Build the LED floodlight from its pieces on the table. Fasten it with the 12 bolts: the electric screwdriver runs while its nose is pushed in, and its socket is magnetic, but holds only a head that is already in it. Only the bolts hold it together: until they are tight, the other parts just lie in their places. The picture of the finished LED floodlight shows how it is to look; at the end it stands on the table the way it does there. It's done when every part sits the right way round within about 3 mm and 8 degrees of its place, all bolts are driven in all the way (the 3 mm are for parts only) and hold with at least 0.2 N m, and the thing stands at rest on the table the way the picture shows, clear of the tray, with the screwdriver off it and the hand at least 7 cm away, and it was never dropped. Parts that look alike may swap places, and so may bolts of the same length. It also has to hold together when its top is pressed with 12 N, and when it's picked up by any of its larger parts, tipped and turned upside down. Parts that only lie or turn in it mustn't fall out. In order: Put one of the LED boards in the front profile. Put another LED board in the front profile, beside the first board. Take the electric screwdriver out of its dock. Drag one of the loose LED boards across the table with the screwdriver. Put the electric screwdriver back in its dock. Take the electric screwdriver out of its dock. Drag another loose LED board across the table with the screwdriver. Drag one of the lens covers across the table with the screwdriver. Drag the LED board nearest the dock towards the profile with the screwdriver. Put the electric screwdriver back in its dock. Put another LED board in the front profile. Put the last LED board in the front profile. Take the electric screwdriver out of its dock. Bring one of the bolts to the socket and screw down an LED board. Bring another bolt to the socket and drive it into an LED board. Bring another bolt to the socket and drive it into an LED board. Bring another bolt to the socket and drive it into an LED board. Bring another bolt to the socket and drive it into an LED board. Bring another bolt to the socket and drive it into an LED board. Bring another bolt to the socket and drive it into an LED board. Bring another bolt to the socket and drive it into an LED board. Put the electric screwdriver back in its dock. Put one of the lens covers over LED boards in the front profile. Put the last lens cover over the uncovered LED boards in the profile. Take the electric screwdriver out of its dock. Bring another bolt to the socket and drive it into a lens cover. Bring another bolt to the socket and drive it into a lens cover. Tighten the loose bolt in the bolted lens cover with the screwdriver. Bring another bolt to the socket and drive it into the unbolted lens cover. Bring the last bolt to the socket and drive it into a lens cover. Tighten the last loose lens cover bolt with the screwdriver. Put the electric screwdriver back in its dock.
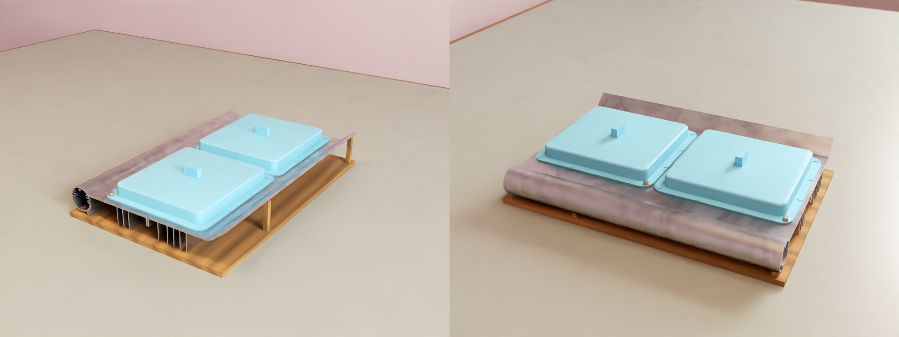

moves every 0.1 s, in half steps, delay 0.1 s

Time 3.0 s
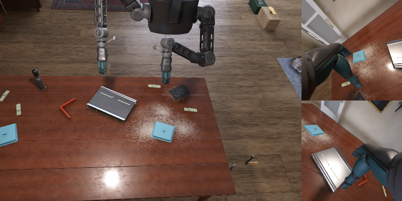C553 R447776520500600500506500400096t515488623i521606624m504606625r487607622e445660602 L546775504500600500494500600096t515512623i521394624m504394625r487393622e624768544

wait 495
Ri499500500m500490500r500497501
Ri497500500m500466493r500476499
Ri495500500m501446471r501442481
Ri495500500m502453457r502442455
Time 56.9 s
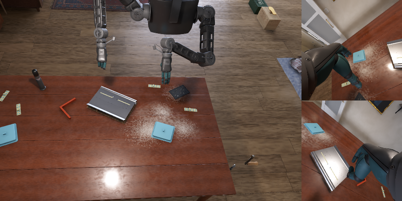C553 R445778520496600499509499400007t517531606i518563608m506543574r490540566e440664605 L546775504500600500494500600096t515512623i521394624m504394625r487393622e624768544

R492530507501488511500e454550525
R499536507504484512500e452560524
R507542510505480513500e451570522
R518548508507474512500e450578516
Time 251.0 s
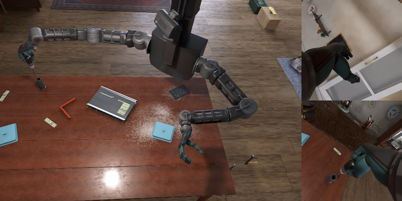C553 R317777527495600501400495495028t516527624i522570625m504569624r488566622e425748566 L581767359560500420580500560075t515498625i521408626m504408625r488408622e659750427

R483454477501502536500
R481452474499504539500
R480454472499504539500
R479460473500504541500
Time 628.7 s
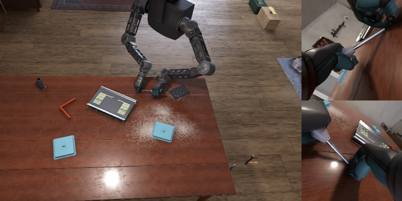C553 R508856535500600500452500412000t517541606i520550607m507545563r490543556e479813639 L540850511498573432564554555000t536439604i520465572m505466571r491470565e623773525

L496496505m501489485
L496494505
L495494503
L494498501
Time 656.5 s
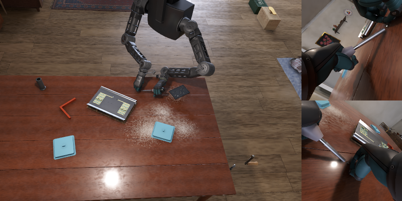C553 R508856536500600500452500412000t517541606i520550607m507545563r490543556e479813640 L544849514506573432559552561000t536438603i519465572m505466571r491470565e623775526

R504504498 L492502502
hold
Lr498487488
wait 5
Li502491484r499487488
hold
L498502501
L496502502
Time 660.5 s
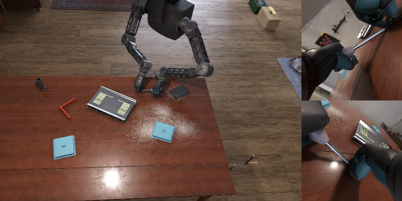C553 R508856536500600500452500412000t517541606i520550607m507545563r490543556e479813640 L542849514506573432559552561000t536438603i520465572m505466571r491470566e621776526

L496502502
hold
L495498503
L495496503e486500496
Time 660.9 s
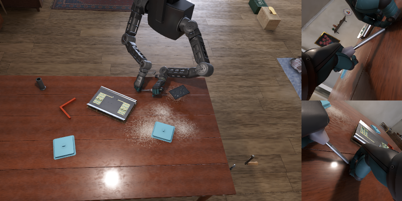C553 R508856536500600500452500412000t517541606i520550607m507545563r490543556e479813640 L541849514505573432559552561000t536438603i520465572m505466571r491470565e621776526

L495496503
L494494501
L498494501
L503494501
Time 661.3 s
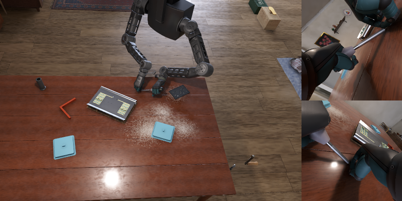C553 R508856536500600500452499412000t517541606i520550607m507545563r490543556e479814640 L541849514506573432560552561000t536438603i520465573m505466571r491470565e620775525

L511490499r499487489
L516486496
L521484493
L523484492i502491484
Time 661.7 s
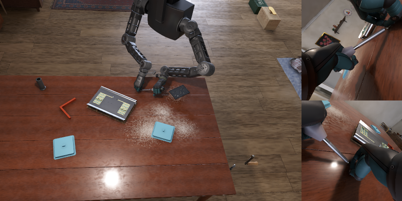C553 R508856536500600500452500412000t517541606i520550607m507545563r490543556e479814640 L544846513507573432560552561000t536438603i520465573m505466571r491470565e624773526

L515488494
hold
L500498500
hold
hold
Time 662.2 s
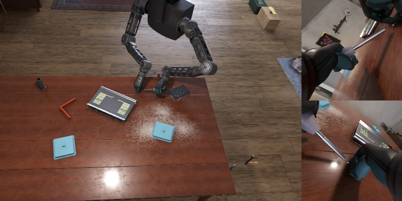C553 R508856536500600500452500412000t517541606i520550607m507545563r490543556e479814640 L546845513507573432560552561000t536438603i520466572m505466571r491470565e627772526

hold
hold
Lm501489484
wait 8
Lm500489484
hold
hold
hold
hold
Lr499487489
hold
hold
R497504504 L497502499500502500500
R494506506 L493506490500508500500
R489506506 L488510486501514502500
L485512485501516502500
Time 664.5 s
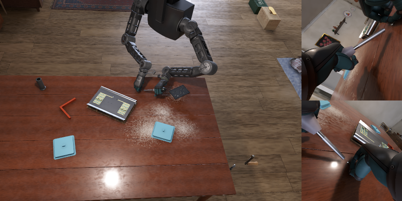C553 R508856536500600499452499412000t517541606i520550607m507545563r490543556e479814640 L545846511503572431563552557000t536438603i520466572m505466571r491470565e627771526

L483512486502516499500
L482510484502516499500
L486508487501514502500e499490498
hold
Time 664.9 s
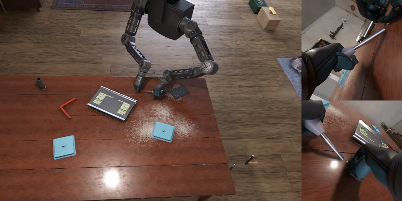C553 R507856536500600499452499412000t517541606i520550607m507545563r490543556e479814640 L541848508496572431568552551000t536438603i520466572m505466571r491470565e628770526

hold
hold
hold
hold
Li501490484
hold
hold
hold
hold
hold
Lr499487488
Li502490484
Lm500489485
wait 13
Lr499487489
hold
Li502490485
hold
hold
hold
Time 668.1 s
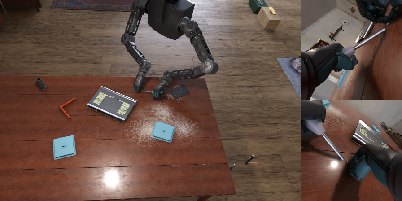C553 R507856536500600499452499412000t517541606i520550607m507545563r490543556e479813641 L541849507494573432569553550000t536438603i519465572m505466571r491470565e628769526

R496502505 L504496498m501489485
R489492506 L516486491
R489486506 L525476484
L531470481
L526474481r498487489
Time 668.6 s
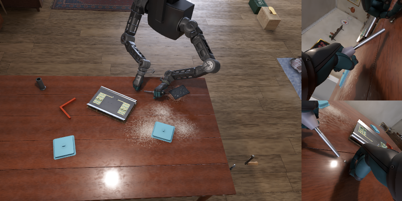C553 R506854537500600500452500412000t517541606i520550607m507545563r490543556e478813641 L544846506494573431569553550000t536438603i520465572m506466571r491470565e632767527

L515484490
hold
hold
R500498500
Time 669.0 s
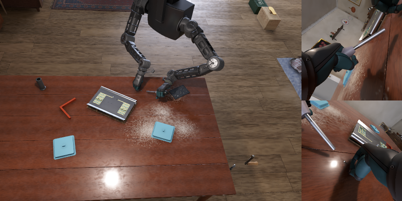C553 R506854537500600500452500412000t517541606i520550607m507545563r490543556e477813641 L547843503494572431569553550000t536438603i519465572m506466571r491470565e637763529

hold
hold
L500500500502500499500
R501490497499500498500t503517489i503485489m500501499r500501499 Lm500489484
R503476496496500497500t504520486i504482486 L500498500
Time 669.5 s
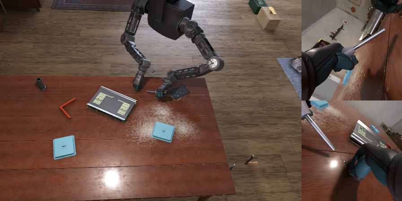C553 R506854537500600500452500412000t517541606i520550607m507545563r490543556e477813641 L548843503494573432569552550000t536438603i519465572m506466571r491470565e637763529

R503470494490498485500t503517488i503485488m500500501r499500500 Lr499487489
R502476495479498466500t502507494i501495495m499499505r500498504
R498492501480500463500t501496500i499506500m499498510r500498506 Li502491484
R495512507488502474500t500493501i498510501r501496508e488512536
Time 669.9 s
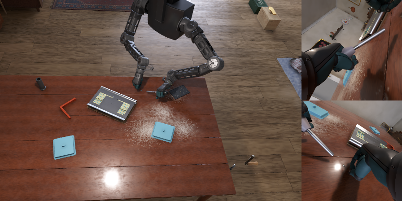C553 R507848536512599492453498412000t517541606i519550607m507545564r490543557e476815645 L548843503494573432569552550000t536438603i519465572m505466571r491470565e637763529

R497516504495502487500t500493501i499508501m500500504r500498507
R498510501m500500502
Rm500500502r500501502
Rm500500502
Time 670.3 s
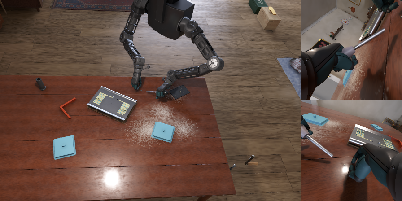C553 R507850537524596486452500412002t517534606i518560607m506543572r490540566e474816650 L548843503494573432569552550000t536438603i520466572m505466571r491470565e637763529

hold
hold
hold
hold
hold
hold
Lr499487488
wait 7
Lm500488485
hold
Lr499486489
hold
hold
hold
hold
R511506494
R523514488
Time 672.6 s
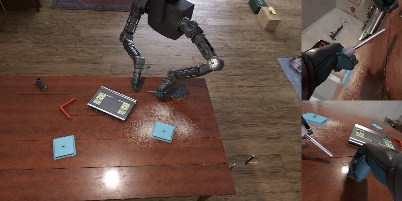C553 R507851537524596486452500412003t517534606i518560607m506543574r490540566e475816650 L548843503494573432569552550000t536438603i520466572m505466571r491470565e637763529

R524516485
R518516488
R509518495
R502518499
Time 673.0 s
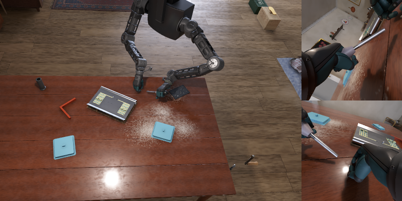C553 R511854534524596486452500412003t517534606i518560607m506543574r490540566e478817647 L548843503494573432569552550000t536438603i520466572m505466571r491470565e637763529

R500512500
hold
Rt500500501
Ri500500501
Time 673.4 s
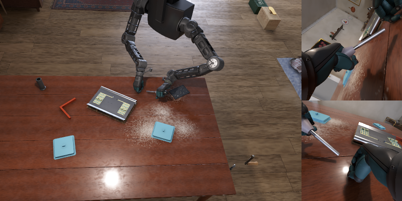C553 R511856534524596486452499412003t517534606i518560608m506543574r490540566e478817648 L547843503494573432569552550000t536438603i520466572m505466571r491470565e637763529

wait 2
Lr498487489
Rt500504500i500495500
hold
Ri501495500 Li502490485
Rt500502500i501495500
hold
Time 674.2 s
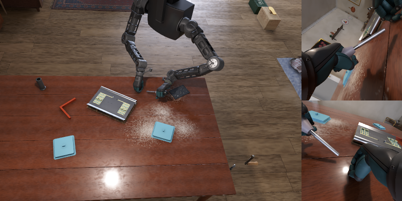C553 R511856534524596486452499412000t518537606i519555608m506543574r490540566e478817648 L547843503494573432569552550000t536438603i520466572m505466571r491470565e637764529

Rt500498500i500499500
Rt500500499i500498498m500500498r500500498
Rm500500497r500500497
R501502502t500503499i500497499m500500497r500500497
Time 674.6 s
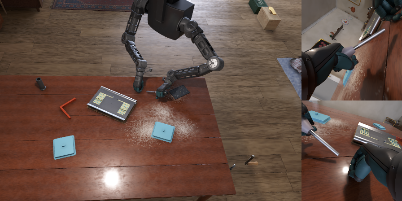C553 R511856534524596486452499412000t518537605i519553607m506543573r490540565e478817648 L548843503494573432569552550000t536438603i520465573m505466571r491470565e637764529

R500496500t500502500m500500497r500500497 Lr499487488
R500488500m500500497r500500497
R499480498i500498499m500500497r500500497
R497478499t500502499m500500497r500501498
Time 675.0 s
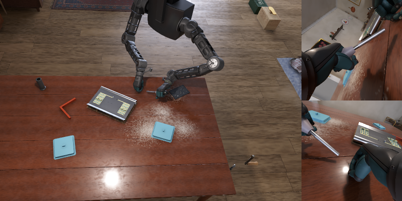C553 R511854534524596486452500412000t518538605i519551607m506544569r490540561e478817647 L548843503494573432569552550000t536438603i520465572m505466571r491470565e637763529

R499480498 Lm501489484
R500486500r500501499
hold
hold
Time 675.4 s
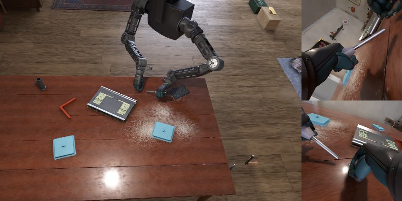C553 R511851534524596486452500412000t518538605i519551607m506544566r490542559e478816647 L548843503494573432569552550000t536438603i520465572m506466571r491470565e637763529

hold
hold
hold
Li502490484
Lr499486489
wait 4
Lm500489485
hold
R500502500
R500510500
R501516502
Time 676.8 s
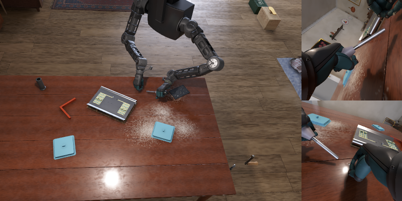C553 R511851534524596486452500412000t518538605i519551607m506544566r490542559e478816647 L548843503494573432569552550000t536438603i520466572m506466571r491470565e637763529

R502518499
R500514500
R500510500
R500506500
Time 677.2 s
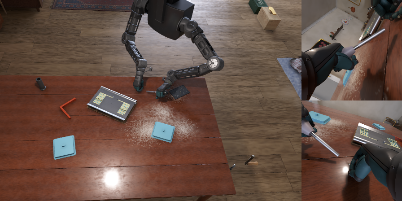C553 R511855534524596486452500412000t518538605i519551607m506544566r490542559e478817648 L548843503494573432569552550000t536438603i520466572m506466571r491470565e637763529

Rt500501500i500499500
Rt500498500i500502500
Rt500496500i499504500
Rt500495500i499507500
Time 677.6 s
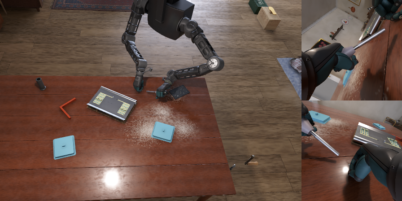C553 R511855534524596486452500412000t518537605i519552607m506544566r490542559e479817648 L548843503494573432569552550000t536438603i520466572m506466571r491470565e637763529

Rt500498500i499507500m500499503r500499503
Rt500499501m500500505r500499505
Ri500502501m500500505r500499505
Rm500501504r500500504
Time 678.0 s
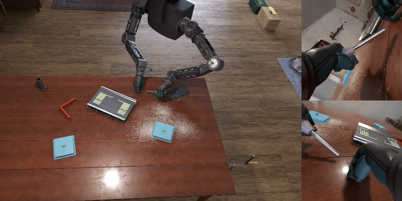C553 R511855534524596486452500412003t518534606i518560607m506543571r490540564e479817648 L548843503494573432569552550000t536438603i520466572m506466571r491470565e637763529

Rm500500502r500500502
R499498498m500500502 Lr498487488
R500494500
R500486500e491494496
R498478501
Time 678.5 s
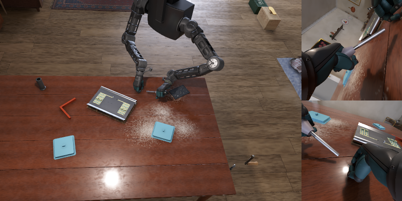C553 R511855534524596486452500412003t518534606i518560608m506543574r490540566e479817648 L548843503494573432569552550000t536438603i520466572m505466571r491470565e637763529

R497478499
R499488498
hold
R500498500 Lr499487489
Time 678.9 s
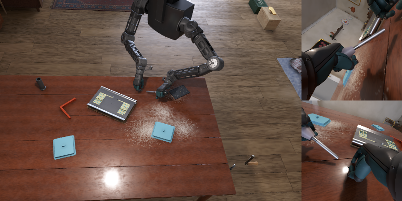C553 R511851534524596486452500412003t518534606i518560608m506543574r490540566e477816647 L548843503494573432569552550000t536438603i520466572m505466571r491470565e637763529

hold
Li501490484
hold
R496502502
R486502508
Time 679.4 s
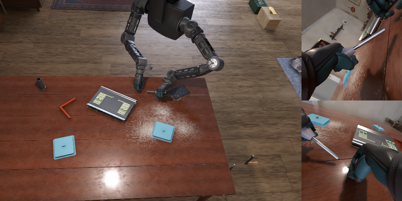C553 R511851534524596486452500412003t518534606i518560608m506543574r490540566e477816647 L548843503494573432569552550000t536438603i519466572m505466571r491470565e637763529

R479500511
R484500509
hold
Li502490484
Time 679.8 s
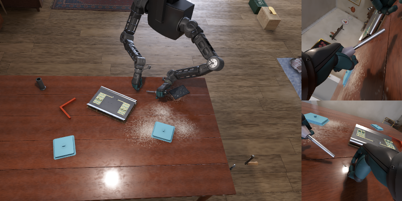C553 R508851536524596486452500412003t518534606i518560608m506543574r490540566e475816649 L547843504494573432569552550000t536438603i519466572m505466571r491470565e637763529

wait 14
Li503491484
Lr499486489
hold
hold
hold
hold
Li502490484
hold
hold
hold
hold
hold
Li501490484
hold
hold
hold
Lr499487488
hold
hold
hold
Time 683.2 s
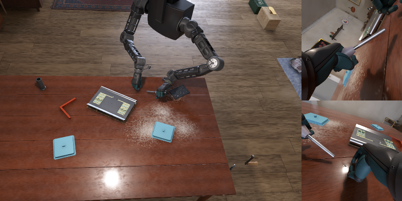C553 R508851536524596486452500412003t518534606i518560608m506543574r490540566e475816649 L548843503494573432569552550000t536438603i519466572m505466571r491470565e637763529

Li502490484
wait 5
L504496498
L519486490
L533474482r499487489
L540470478
L537474480
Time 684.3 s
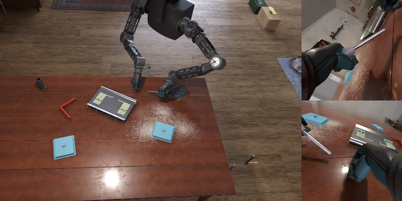C553 R508851536524596486452500412003t518534606i518560608m506543574r490540566e475816649 L552840501494573432569552550000t536438603i519466572m505466571r491470565e644759532

L521486489
hold
hold
hold
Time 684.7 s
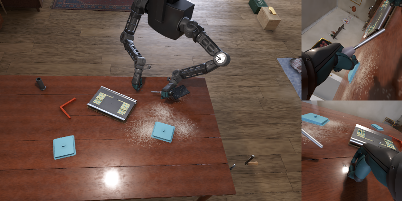C553 R508851536524596486452500412003t518534606i518560608m506543574r490540566e475816649 L556837499494573432569552550000t536438603i519466572m505466571r491470565e647757534

L500498500r498487489
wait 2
L500498500
R502498499501498502500
R506484494502494504500
R513472486501484506500
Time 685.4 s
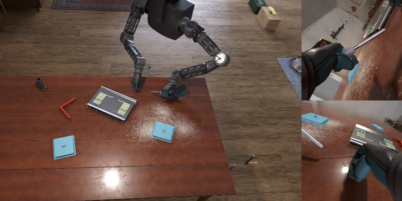C553 R508850536524596487453500412003t518534606i518560608m506543574r490540566e475816648 L556837499494573432569552550000t536438603i519466572m505466571r491470565e647757534

R531476469501462518500
R540488456504440532500
R521496450508434541500
R498504454508440541500 Li503490484r499487489
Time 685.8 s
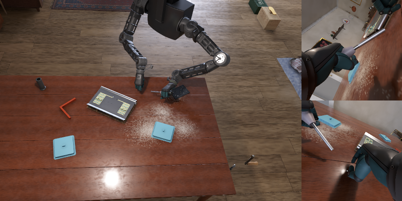C553 R513847531513599493477497403003t518534606i518560608m506543574r490540566e474811640 L556837499494573432569552550000t536438603i519466572m505466571r491470565e647757534

R483516468505458531500
R484522484503476519500
R490514494500490509500
hold
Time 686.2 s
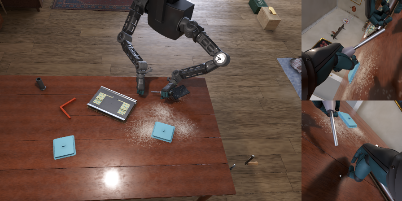C553 R511850524490599499511500401003t518534606i518560608m506543574r490540566e472802629 L556837499494573432569552550000t536438603i520466572m505466571r491470565e647757534

R497500499500500500500
R500500500 Li502490484
hold
hold
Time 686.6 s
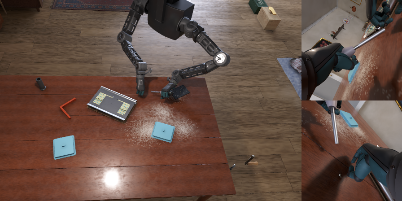C553 R510850523489599499512500401003t518534606i518560608m506543574r490540566e472802630 L556837499494573432569552550000t536438603i520466572m505466571r491470565e647757534

hold
hold
hold
hold
hold
hold
Li501490484
hold
hold
hold
hold
hold
hold
hold
hold
hold
Li502490485r499486489
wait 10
Lr499487488
R497500499 Li502491484
R487500498
R476500497
R480500497
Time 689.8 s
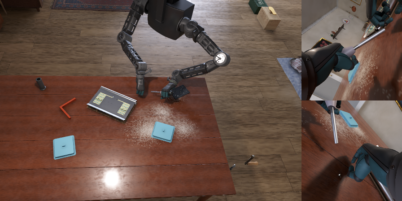C553 R509850523489599499512500401003t518534606i518560608m506543574r490540566e471802630 L556837499494573432569552550000t536438603i520466572m505466571r491470565e647757534

R492500498
hold
hold
hold
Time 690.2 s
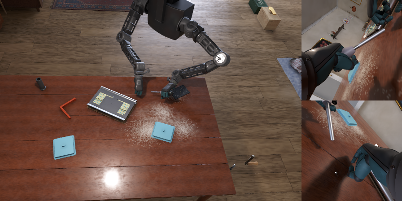C553 R507850523489599499512500401003t518534606i518560608m506543574r490540566e470802630 L556837499494573432569552550000t536438603i520466572m505466571r491470565e647757534

hold
hold
hold
hold
hold
hold
Lr499487489
hold
hold
hold
hold
hold
hold
Lr498487489
hold
Lm500489484
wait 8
Lr499486489
hold
hold
hold
hold
hold
hold
Lm500489485
hold
hold
Lr499487489
hold
R500496500
R499484503499502498500
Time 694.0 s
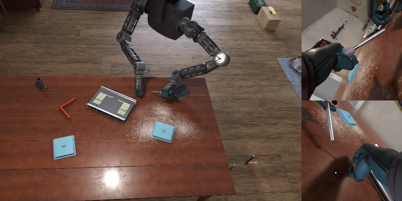C553 R507850523489599499512500401003t518534606i518560608m506543574r490540566e470802630 L556837499494573432569552550000t536438603i520466572m505466571r491470565e647757534

R499476510497512490500e488504511
R495486525496532475500
R493498542495548462500 Lm501489485
R497506554494554455500
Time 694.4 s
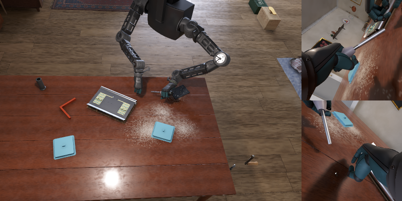C553 R507846527502600497496497400003t518534606i518560608m506543574r490540566e469807637 L556837499494573432569552550000t536438603i520466572m505466571r491470565e647757534

R500512550496548459500
R500522534499530473500
R501524515500514487500
R500514504
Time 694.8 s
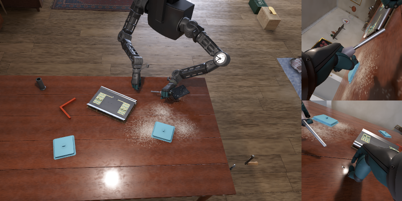C553 R507850536525596491467500406003t518534606i518560608m506543574r490540566e471814648 L556837499494573432569552550000t536438603i520466572m506466571r491470565e647757534

Lr499487488
R500500500500500500500
hold
hold
hold
